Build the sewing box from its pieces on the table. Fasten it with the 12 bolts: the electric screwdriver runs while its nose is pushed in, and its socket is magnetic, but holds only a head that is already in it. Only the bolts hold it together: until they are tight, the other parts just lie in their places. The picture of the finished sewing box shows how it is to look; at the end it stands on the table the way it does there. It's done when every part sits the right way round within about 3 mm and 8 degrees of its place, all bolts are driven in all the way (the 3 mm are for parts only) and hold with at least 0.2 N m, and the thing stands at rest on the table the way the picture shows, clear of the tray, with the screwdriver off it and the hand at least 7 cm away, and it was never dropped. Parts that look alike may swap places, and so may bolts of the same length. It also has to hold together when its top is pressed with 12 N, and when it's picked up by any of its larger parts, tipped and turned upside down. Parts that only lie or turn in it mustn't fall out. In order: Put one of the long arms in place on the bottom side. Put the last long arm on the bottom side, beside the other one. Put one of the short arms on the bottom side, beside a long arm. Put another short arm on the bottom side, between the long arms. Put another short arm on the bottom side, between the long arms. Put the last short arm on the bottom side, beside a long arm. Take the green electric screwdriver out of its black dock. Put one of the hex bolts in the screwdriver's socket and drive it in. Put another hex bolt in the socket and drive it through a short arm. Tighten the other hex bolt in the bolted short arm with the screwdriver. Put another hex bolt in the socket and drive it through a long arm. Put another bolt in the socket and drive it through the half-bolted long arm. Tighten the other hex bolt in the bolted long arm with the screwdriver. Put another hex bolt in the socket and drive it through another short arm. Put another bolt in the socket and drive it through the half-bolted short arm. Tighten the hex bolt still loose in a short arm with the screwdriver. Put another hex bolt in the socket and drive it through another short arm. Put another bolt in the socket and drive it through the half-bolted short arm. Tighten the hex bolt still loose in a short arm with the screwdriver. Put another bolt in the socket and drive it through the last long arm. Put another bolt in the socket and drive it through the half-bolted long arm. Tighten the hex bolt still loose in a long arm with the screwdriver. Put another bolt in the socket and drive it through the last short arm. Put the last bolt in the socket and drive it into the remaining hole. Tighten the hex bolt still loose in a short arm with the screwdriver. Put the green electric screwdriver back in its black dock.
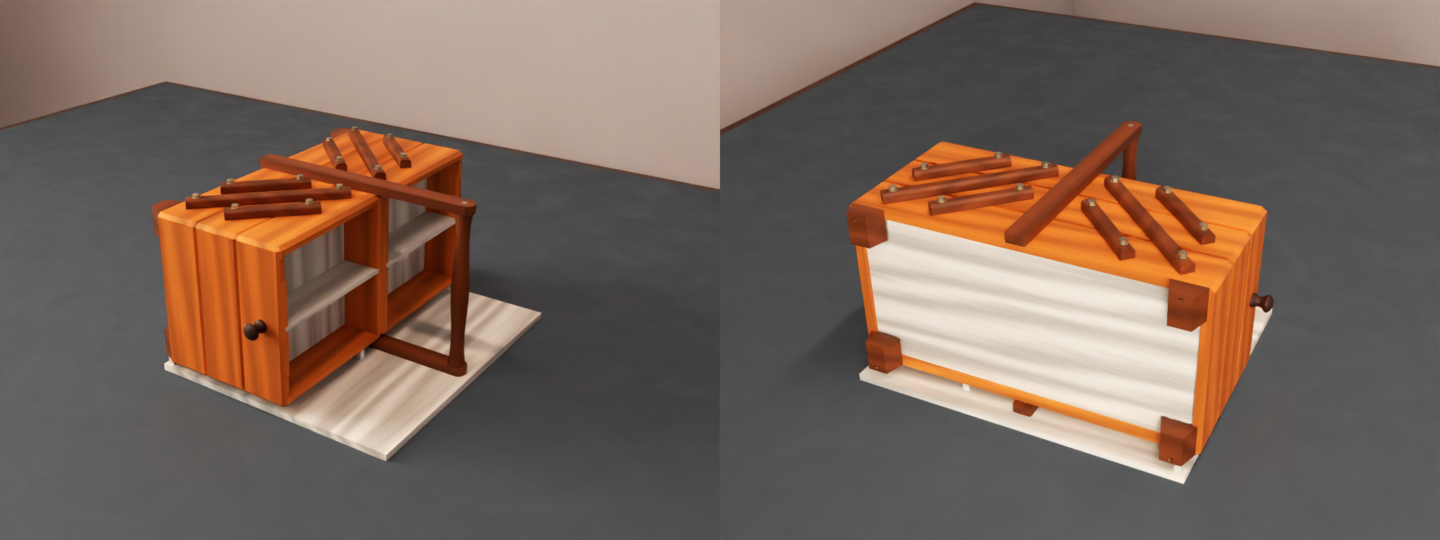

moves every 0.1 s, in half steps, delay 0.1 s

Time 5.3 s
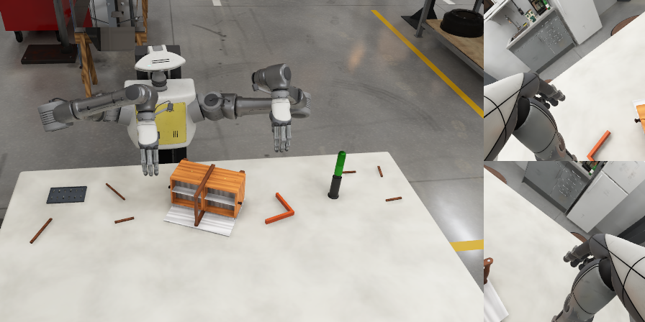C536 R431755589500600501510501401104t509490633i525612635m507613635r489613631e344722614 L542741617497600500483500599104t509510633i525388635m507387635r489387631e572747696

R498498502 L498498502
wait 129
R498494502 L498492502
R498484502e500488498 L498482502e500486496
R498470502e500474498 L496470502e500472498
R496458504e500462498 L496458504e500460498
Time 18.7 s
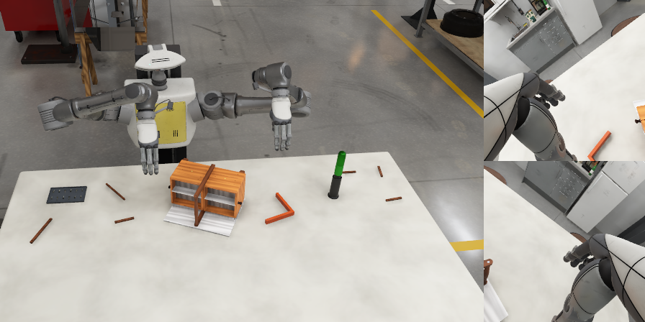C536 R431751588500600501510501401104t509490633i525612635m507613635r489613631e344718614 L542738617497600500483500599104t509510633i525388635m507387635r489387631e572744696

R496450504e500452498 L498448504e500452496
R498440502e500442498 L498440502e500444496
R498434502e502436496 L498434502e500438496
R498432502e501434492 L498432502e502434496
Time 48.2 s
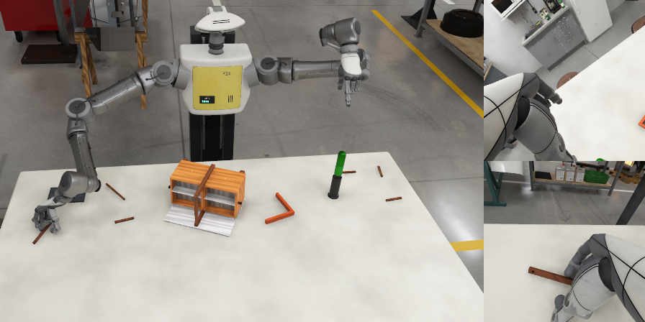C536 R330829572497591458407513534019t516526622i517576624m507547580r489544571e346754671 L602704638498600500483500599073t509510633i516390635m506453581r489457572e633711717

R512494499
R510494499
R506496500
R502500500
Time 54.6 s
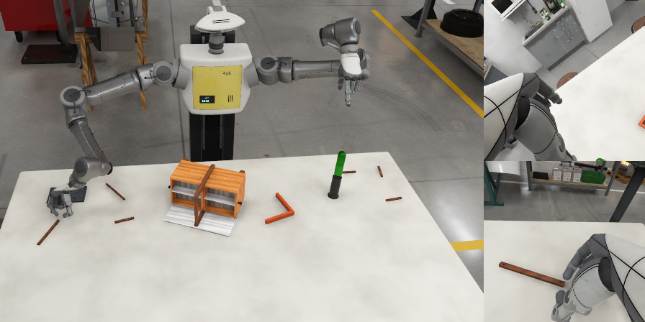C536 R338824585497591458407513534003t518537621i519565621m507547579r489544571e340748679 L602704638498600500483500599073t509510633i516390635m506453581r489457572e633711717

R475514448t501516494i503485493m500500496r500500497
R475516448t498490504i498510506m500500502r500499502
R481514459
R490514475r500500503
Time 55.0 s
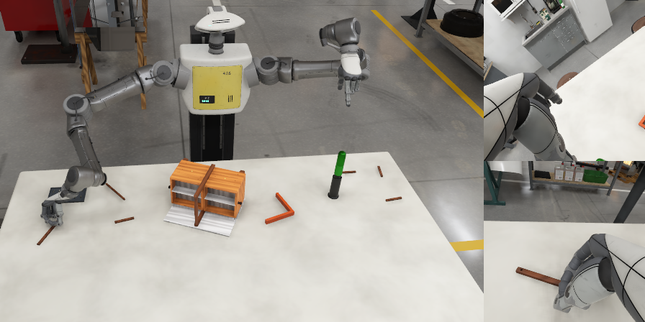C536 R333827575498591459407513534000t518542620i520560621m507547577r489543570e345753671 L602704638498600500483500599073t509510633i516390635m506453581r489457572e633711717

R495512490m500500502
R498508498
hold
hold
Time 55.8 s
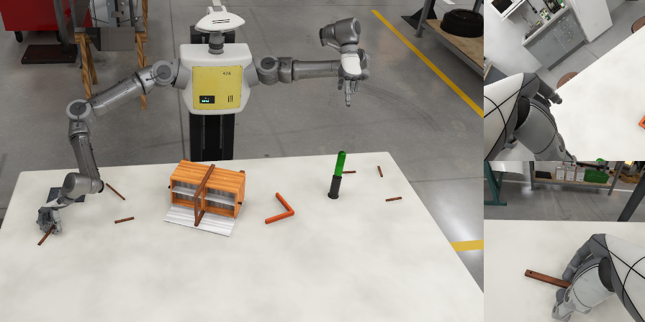C536 R332830572497591458407513534007t517535622i518568624m507547580r489544572e347755670 L602704638498600500483500599073t509510633i516390635m506453581r489457572e633711717

R500500502
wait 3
Ri500499500
Rt500503500i500496500
Ri500497499m500500499r500500499
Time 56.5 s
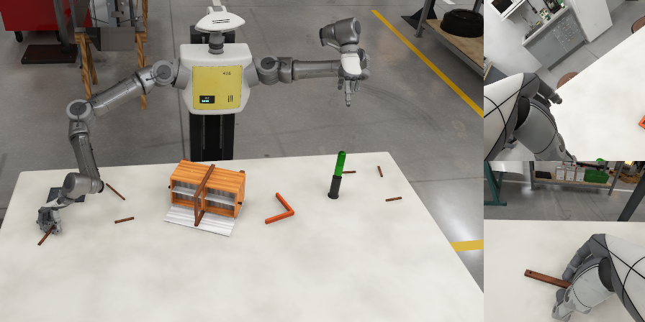C536 R332830572497591458407513534007t517535622i518567624m507547580r489544572e347755670 L602704638498600500483500599073t509510633i516390635m506453581r489457572e633711717

Rt500506499i501494498m500500497r500500497
Rt500506498i501494497m500500496
Rt500504499r500500497
Rt500504499i500496499m500500497r500500497
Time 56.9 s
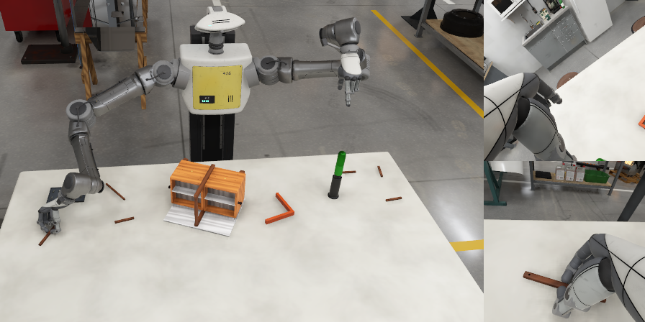C536 R332830572497591458407513534000t518540621i519561622m507547576r489544569e347755670 L602704638498600500483500599073t509510633i516390635m506453581r489457572e633711717

Rt500503499m500500497r500500497
Rt500504499m500500497r500500497
Rt500504499i501496499m500500497r500500497
Rm500500497r500501497
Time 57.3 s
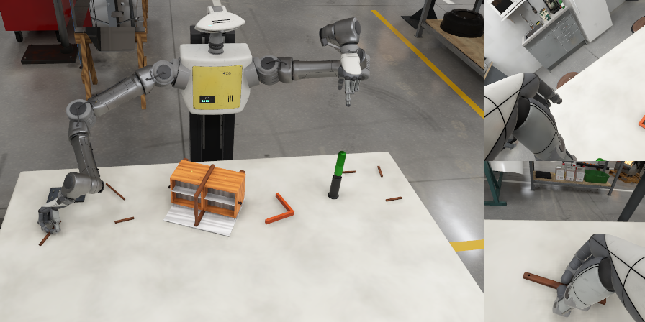C536 R332830572497591458407513534000t518540622i519561623m507547573r489544565e347755670 L602704638498600500483500599073t509510633i516390635m506453581r489457572e633711717

Rt500505499m500500497r500501497
Rm500500497r500501497
Ri500495498m500501497r500501498
Rt500505498
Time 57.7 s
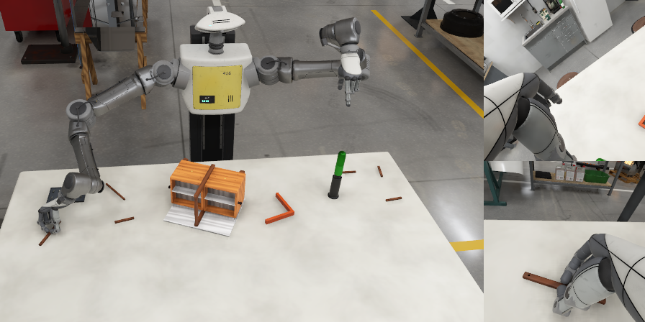C536 R332830572497591458407513534000t518541622i519561623m507548569r489545561e347755670 L602704638497600500483500599073t509510633i516390635m506453581r489457572e633711717

Rr500502499
Ri501495498
hold
hold
R502498502
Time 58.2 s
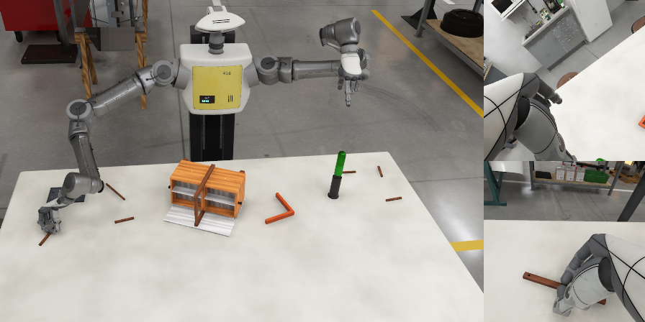C536 R332830572497591458407513534000t518540622i519561623m507548568r489547560e347755670 L602704638497600500483500599073t509510633i516390635m506453581r489457572e633711717

R502494502
R504486502500496500500
R512476507500488500500
R529470516500472500500
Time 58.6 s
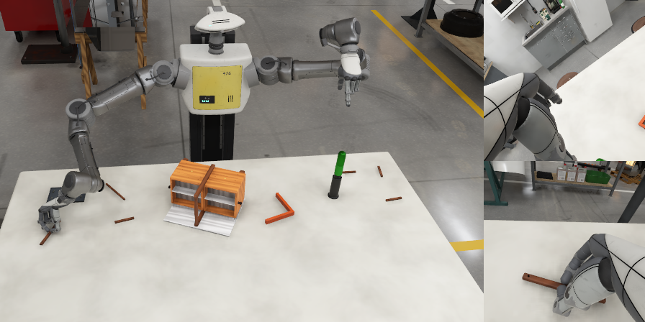C536 R333828573499591458406513531000t518540622i519561623m507548568r489547560e345753671 L602704638498600500483500599073t509510633i516390635m506453581r489457572e633711717

R548468525500456500500
R562466532500444500500
R568464533500438498500
R570466531500436498500e471442544
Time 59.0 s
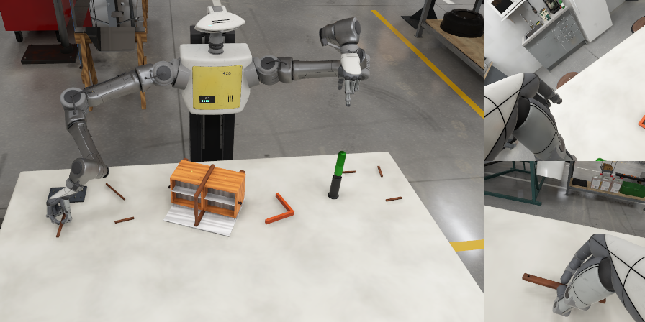C536 R348820579516591462402512487000t518541622i519561623m507548568r489547560e337744682 L602704638497600500483500599073t509510633i516390635m506453581r489457572e633711717

R570466529500434498500
R570464527500434498500
R568462527500434498500
R568462527500434498500
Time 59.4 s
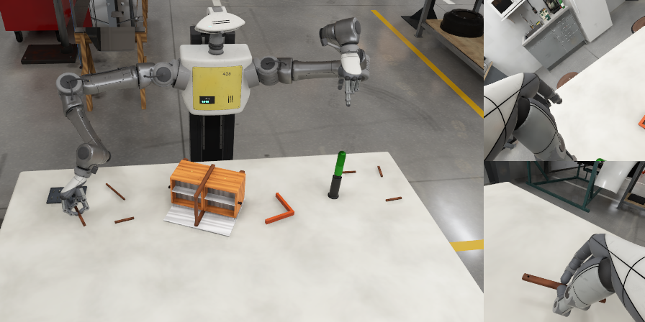C536 R364813585532591474420512442000t518541622i519560623m507548568r489547560e333732690 L602704638497600500483500599073t509510633i516390635m506453581r489457572e632711716

R570462527500434498500
R572464527500434498500
R572464527500436498500
R572464527500436498500
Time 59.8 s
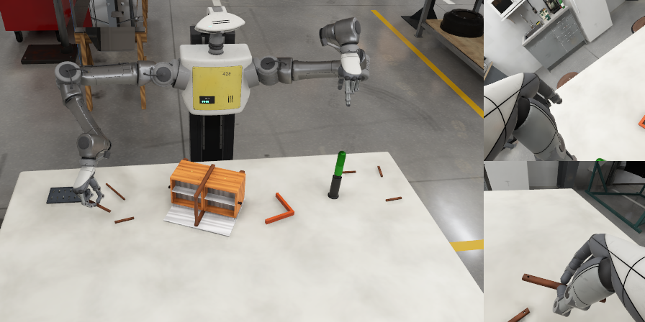C536 R378806590540591490451512414000t518541622i519560623m507548568r489547560e332723694 L602704638498600500483500599073t509510633i516390635m506453581r489457572e632711716

R575466525500434498500
R575466525500434498500
R570464527500436498500e509476479
R572464527500436498500i501495497
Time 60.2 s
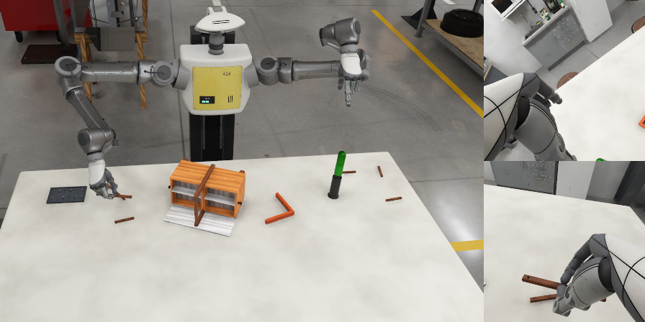C536 R395800596541591510496512401000t518541622i519560623m507548568r489547560e334718692 L602704638498600500483500599073t509510633i516390635m506453581r489457572e633711716

R575466525500434500500
R578468527500434500500
R578468527500434498500
R578466527502434498500
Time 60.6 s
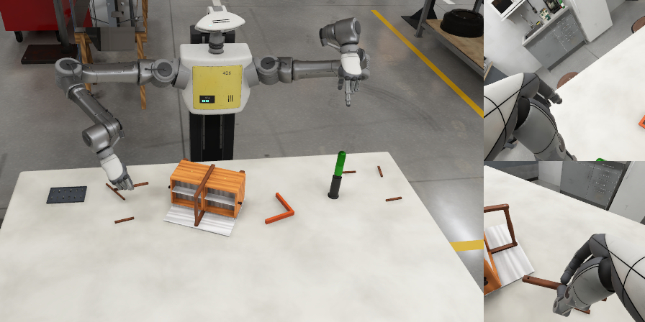C536 R413792603530591529549511413000t518541622i519560623m507548568r489547560e336719684 L602704638498600500483500599073t509510633i516390635m506453581r489457572e633711717

R579464525502434500500
R581462525502434500500
R582462527502434498500
R580464531500434498500e547524423
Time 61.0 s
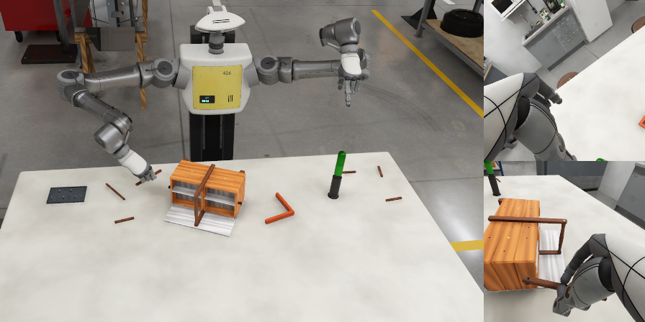C536 R431785610513591540584512447000t518541622i520560623m507548568r489547560e343725670 L602704638498600500483500599073t509510633i516390635m506453581r489457572e633711717

R578468533500436500500 Le498502496
R578472533502436500500e564522418
R578480531502434500500 Le499506492
R580490531500434500500t501505498
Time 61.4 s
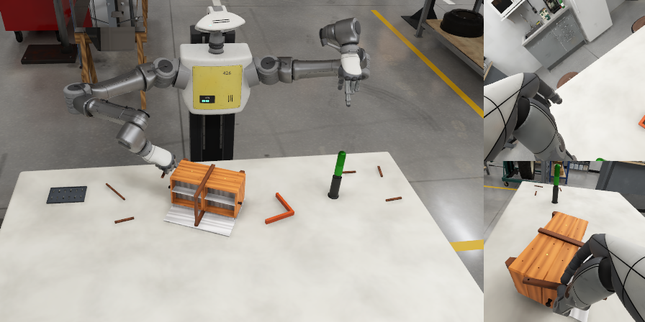C536 R445780616495591541598512486000t518541622i520560622m507548568r489547560e356729654 L602704638498600500483500599073t509510633i516390635m506453581r489457572e633710717

R580506533502436500500e589528422
R576512531502438500500
R568520531500442500500
R553524523500456498500
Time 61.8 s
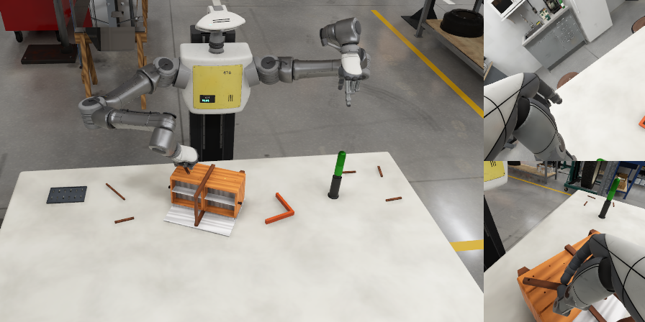C536 R461784623476591535594512532000t518541622i520560622m507548568r489547560e375736639 L603705638497600500483500599073t509510633i516390635m506453581r489457572e633710717

R535522514500472498500
R513516509500488500500
R502508504
Ri500496499
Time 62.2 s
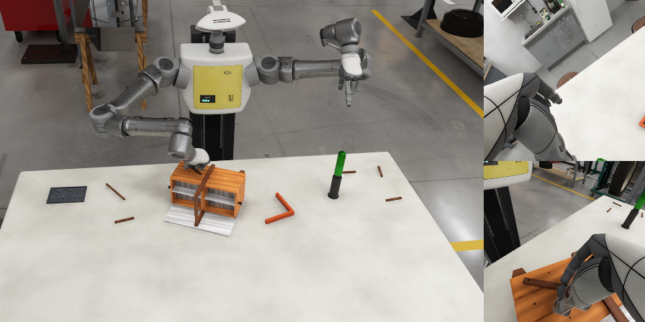C536 R465788625472591532589512544000t518541622i520560622m507548568r489547560e381739636 L603704638497600500483500599073t509510633i516390635m506453581r489457572e633710717

hold
hold
Ri501495498
Rt501505499
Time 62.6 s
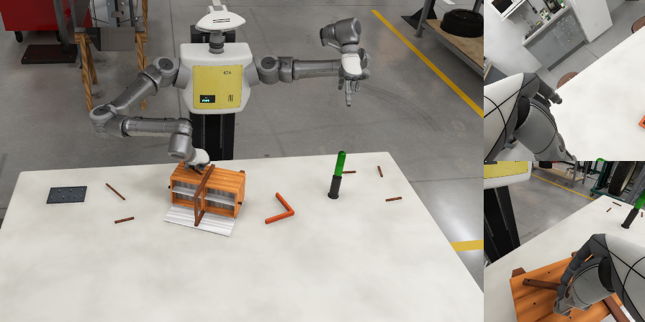C536 R465788625472591532589512544000t518541622i519560623m507548568r489547560e381739636 L603705638497600500483500599073t509510633i516390635m506453581r489457572e633710717

hold
hold
Rt501506498i501494497
hold
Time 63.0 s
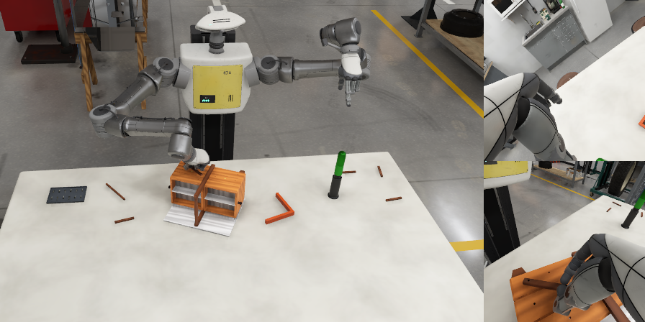C536 R465788625472591532589512544000t518541622i519559623m507548568r489547560e381739636 L603705638497600500483500599073t509510633i516390635m506453581r489457572e633710717

hold
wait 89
Rt502506498
Rt502506498
Rt502506498
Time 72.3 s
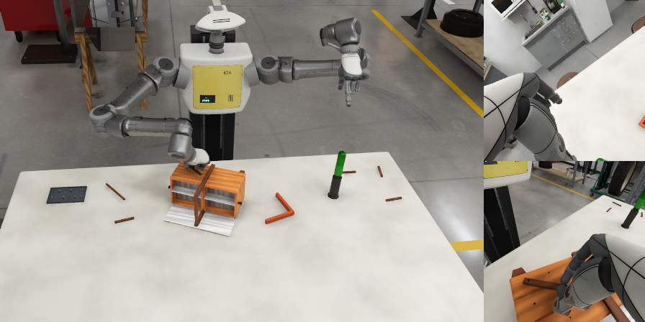C536 R465788625472591532589512544000t518541623i519559623m507548568r489547560e381739636 L603705638497600500483500599073t509510633i516390635m506453581r489457572e633710717

Rt502506498
Rt502506498
Rt502506498
Rt502506498
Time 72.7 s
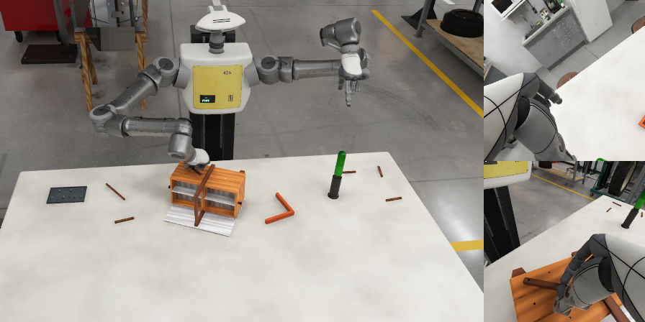C536 R465788625472591532589512544000t518541623i519559623m507548568r489547560e381739636 L603705638497600500483500599073t509510633i516390635m506453581r489457572e633710717

hold
hold
hold
hold
hold
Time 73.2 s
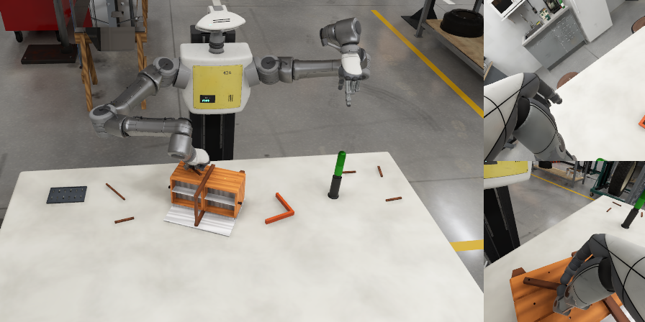C536 R465788625472591532589512544000t518541623i519559623m507548568r489547560e381739636 L603705638497600500483500599073t509510633i516390635m506453581r489457572e633710717

R496502504500504500500
R494506506500508500500
R491512507500514500500
R491514507498516500500
R494514506498512498500
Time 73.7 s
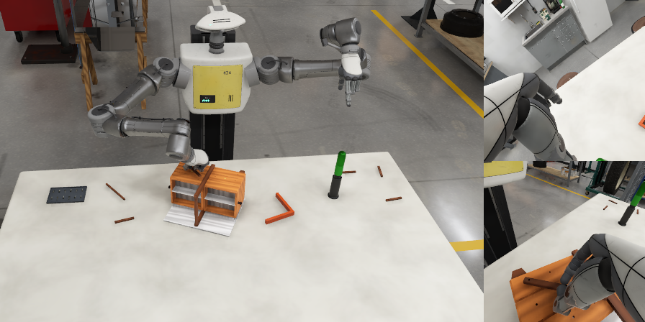C536 R465790626475591534592512537000t518541623i519559623m507548568r489547560e378740638 L603705638497600500483500599073t509510633i516390635m506453581r489457572e633710717

R496512504t501505498i501496499
R498508502500500500500t500504498
R500498502500500500500t500504499
Rt500504499i500497499
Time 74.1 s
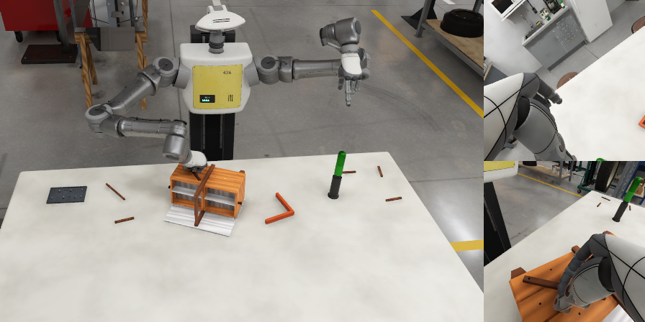C536 R464791626476591534593512534000t519544621i520556622m507548568r489547560e377741639 L603704638497600500483500599073t509510633i516390635m506453581r489457572e633710717

Rt500504499
Rt500504499
Rt500504499
hold
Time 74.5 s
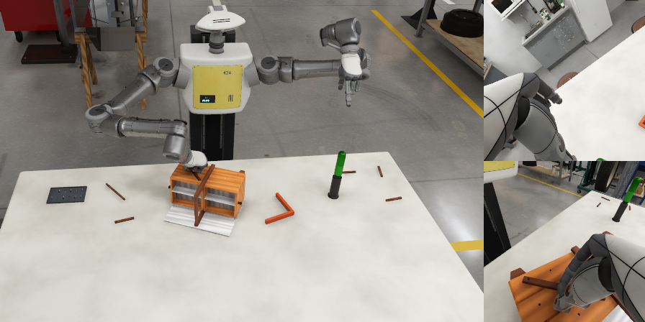C536 R464791626477591534594511533000t519544622i520557622m507548568r489547560e377741639 L603705638497600500483500599073t509510633i516390635m506453581r489457572e633710717

R496502502
R494506502
R496508504t500504499i501496499
R496508504t500504499
Rt500502500i500499500m500500502r500499502
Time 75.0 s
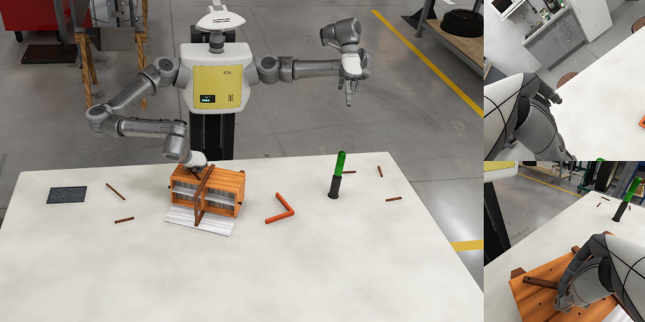C536 R464791626477591534594511533000t519545621i520556622m507548568r489547560e376741639 L603704638497600500483500599073t509510633i516390635m506453581r489457572e633710717

R496510502t499497501i499503501m499499506r500499505
Rt499494501i499507501m499499511r500496508
Rt499493502i499507502r500499507
Rt499493502m500500506r500499506
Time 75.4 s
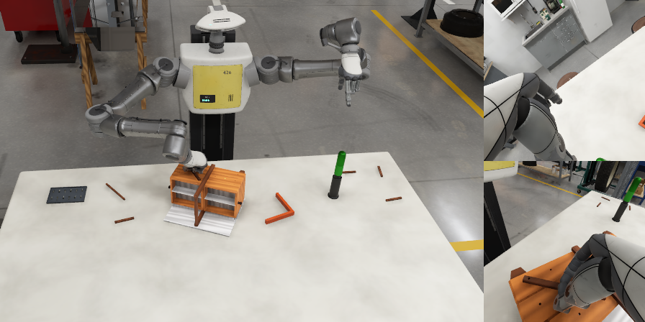C536 R464792626477591534594511533000t519543620i520558621m507547576r489544566e376741639 L603705638497600500483500599073t509510633i516390635m506453581r489457572e633710717

Ri498507504r500500504
R496504502t500499500i498508505m500500502
R496502502i497509505
Ri497510506
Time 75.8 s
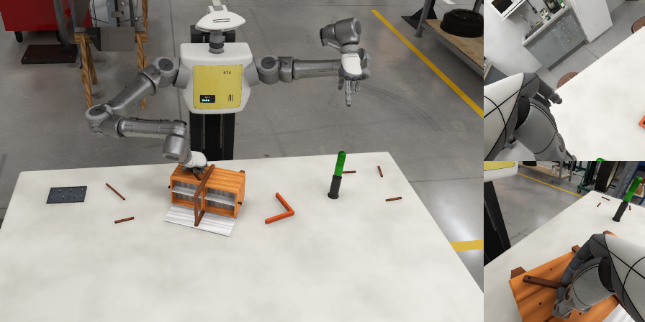C536 R464792626477591534594511533000t517537622i520559621m507547580r489544572e376741639 L603705638497600500483500599073t509510633i516390635m506453581r489457572e633710717

Ri497510506
Ri497511506
Ri497512506
Ri497512506
Ri497513506
Ri497514506
Ri497514506
Ri497514506
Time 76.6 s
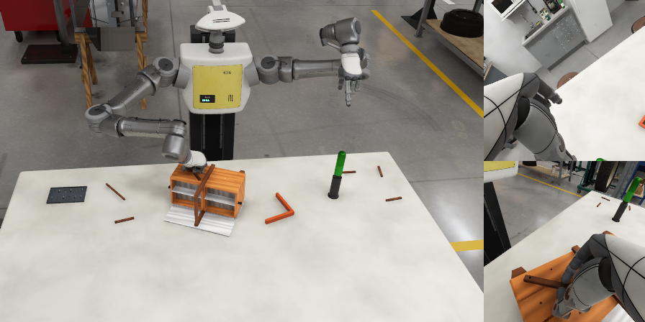C536 R464791626477591534594511533001t517537622i519562622m507547581r489544572e376741639 L603704638497600500483500599073t509510633i516390635m506453581r489457572e633710717

Ri497514507
Ri497515507
hold
hold
Ri496516506
hold
Ri496516507
Ri496517507
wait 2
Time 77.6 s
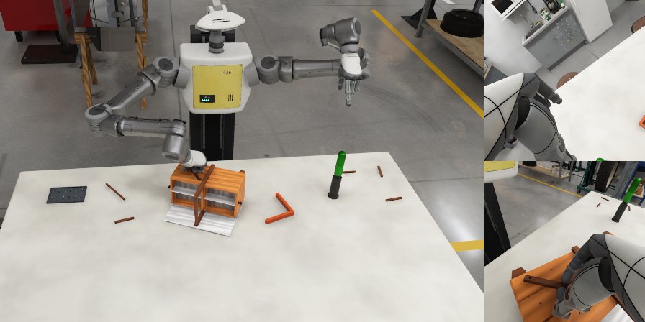C536 R464791626477591534594511533006t517537622i517572628m507547580r489544572e376741639 L603705638497600500483500599073t509510633i516390635m506453581r489457572e633711717

Ri500498499
Ri501495498
Ri501494497
R496504502500500502500i501494498
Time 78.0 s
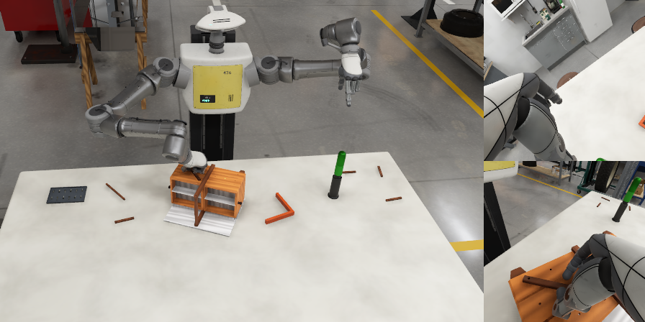C536 R464792626477591535594511533004t518537622i518569626m507547580r489544572e376741639 L603705638497600500483500599073t509510633i516390635m506453581r489457572e633710717

Ri501495498
R498500502i500496499
Ri500497499
Ri500499500
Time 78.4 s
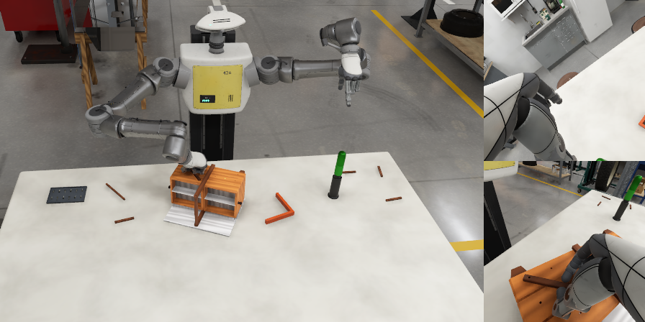C536 R464792626476591535594512533002t518537622i519564624m507547580r489544572e376741639 L603704638497600500483500599073t509510633i516390635m506453581r489457572e633710717

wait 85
R498498502
R498496502
R496488502
R492480503500498500500
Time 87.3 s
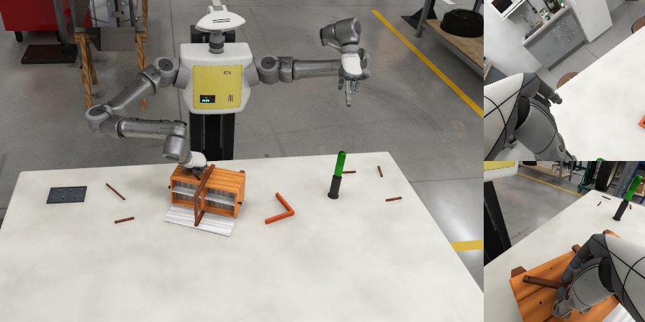C536 R464791626476591534594512533002t518537622i519564624m507547580r489544572e376741639 L603705638497600500483500599073t509510633i516390635m506453581r489457572e633710717

R474476500500496500500
R452472497500492500500
R426470493500490500500
R406470490500488500500i500501500
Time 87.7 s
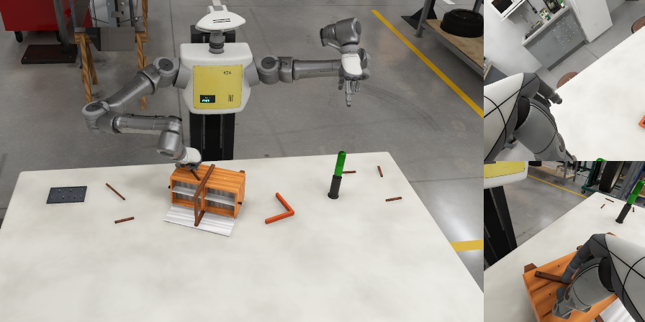C536 R454786625475591533592512538002t518537622i519564624m507547580r489544572e371737642 L603705638497600500483500599073t509510633i516390635m506453581r489457572e633710717

R396482489502484500500t499496500i499504500
R394496491502484500500t499493500i499507500e460484529
R398516489500486502500 Le498502494
R406534490500486502500
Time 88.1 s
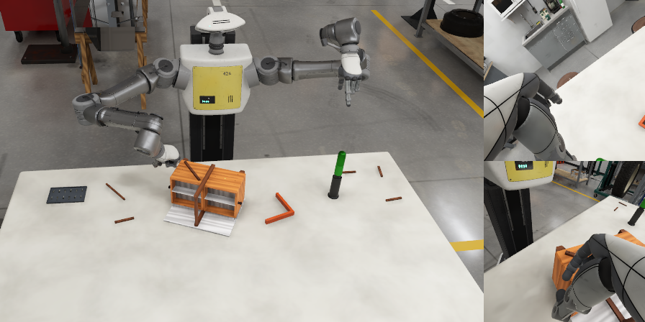C536 R432785623472591530587511548010t517532622i518570624m507547581r489544572e361733649 L603705638497600500483500599073t509510633i516390635m506453581r489457572e633711717

R414552492502486502500
R420568493502488502500
R426572493500488502500
R428574495498488502500
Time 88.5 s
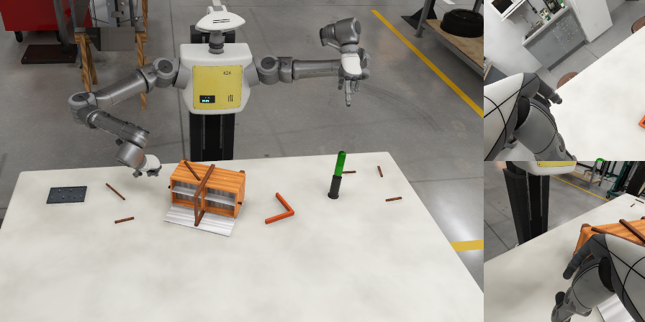C536 R414798620469591528582511556012t516531622i518571624m507547581r489544572e356738654 L603704638497600500483500599073t509510633i516390635m506453581r489457572e633710717

R430576495498490502500
R430576495500490500500
R434576498500488500500
R440572498498490502500
